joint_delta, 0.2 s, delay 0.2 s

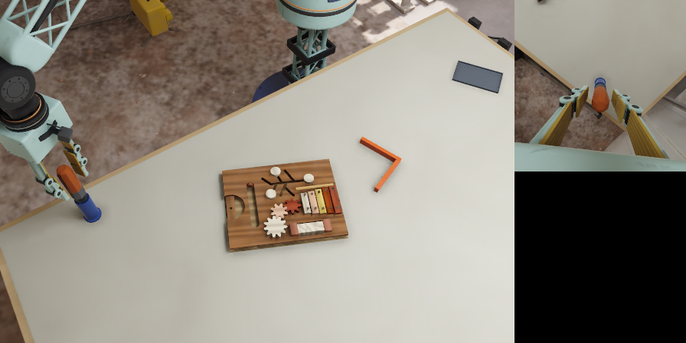R joints 72 73 47 0 61 -105, 352 -1013 179, 1 0 -100, 54 -84 0, 62. Torso joints 295. Base. Camera 1098 -937 1103, -47 29 -83, 54 84 -1

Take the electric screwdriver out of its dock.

R500494517499481500460 B500500500
